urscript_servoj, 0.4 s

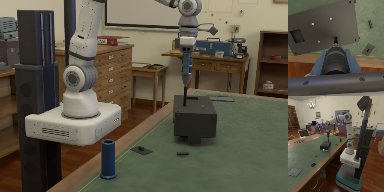R joints 2 7 104 0 69 -10, 505 -16 257, 0 0 -100, 14 -99 0, 37. Torso joints 380. Base. Camera 793 -1250 461, -33 91 -24, 94 35 3
servoj([0.0364, 0.1294, 1.8213, -0.0001, 1.1965, -0.1758])
rq_move(170)
set_torso([0.380])
set_base([0.000, 0.000, 0.0000])

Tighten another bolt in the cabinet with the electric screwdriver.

servoj([0.0365, 0.1340, 1.8269, -0.0036, 1.1907, -0.1741])
rq_move(255)
set_base([0.000, 0.000, -0.0001])
